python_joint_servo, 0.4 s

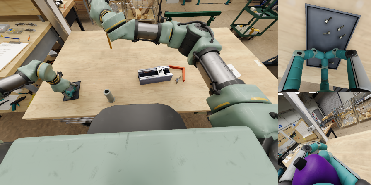R joints 88 5 -83 94 24 -70 -106, 651 178 395, 86 50 -3, 20 -40 -90, 10, tips 0 -1 137, -14 -8 56, 18 -12 84. L joints 63 71 -81 99 -128 90 -39, 424 451 1, 0 0 -100, 75 -67 0, 1, tips 0 10 130, 7 -4 130, -6 -3 129. Torso joints 315. Base. Camera 92 0 572, 49 -3 -87, -5 -100 0
right.servo_j([1.540, 0.086, -1.449, 1.641, 0.413, -1.217, -1.850])
right.gripper.move(0.010)
right.move_thumb(0.000, -0.001, 0.137)
right.move_index(-0.014, -0.008, 0.056)
right.move_middle(0.018, -0.012, 0.084)
left.servo_j([1.097, 1.243, -1.409, 1.735, -2.232, 1.563, -0.681])
left.gripper.move(0.001)
left.move_thumb(0.000, 0.010, 0.130)
left.move_index(0.007, -0.004, 0.130)
left.move_middle(-0.006, -0.003, 0.129)
torso.move(0.315)
base.move(0.000, 0.000, 0.000)

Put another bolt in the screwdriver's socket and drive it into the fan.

right.servo_j([1.545, 0.086, -1.449, 1.640, 0.426, -1.219, -1.854])
right.gripper.move(0.000)
right.move_thumb(0.000, 0.002, 0.136)
right.move_index(0.014, 0.012, 0.019)
right.move_middle(-0.021, 0.000, 0.022)
left.servo_j([1.111, 1.210, -1.412, 1.703, -2.234, 1.576, -0.710])
left.gripper.move(0.000)
left.move_thumb(0.000, 0.009, 0.131)
left.move_middle(-0.007, -0.004, 0.131)
